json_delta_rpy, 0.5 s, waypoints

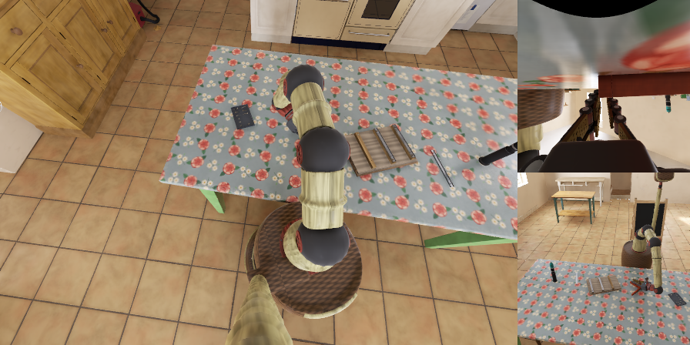R 432 -260 798, -87 -40 -29, 41 -91 0, 12. Base. Camera 36 170 1632, 38 -13 -92, -31 -95 0

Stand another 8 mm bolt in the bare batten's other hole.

{"arm": {"position": {"x": 0.3, "y": -0.2, "z": -4.7}, "rotation": {"roll": 0.1, "pitch": -0.1, "yaw": 0.0}, "grip": 0.05}, "base": {"forward": 0.2, "left": 0.4, "turn_left": 0.0}}
